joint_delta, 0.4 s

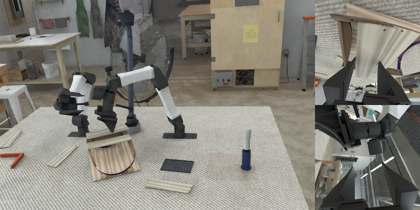R joints -11 -34 164 -82 28 102, 270 -166 295, 51 80 31, -52 0 86, 75. L joints 58 18 77 66 91 -3, 273 -28 153, 19 -28 -94, 86 50 2, 61. Camera 1657 535 852, -91 -20 -37, -18 98 -8

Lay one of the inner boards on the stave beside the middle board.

L508501523475494485497
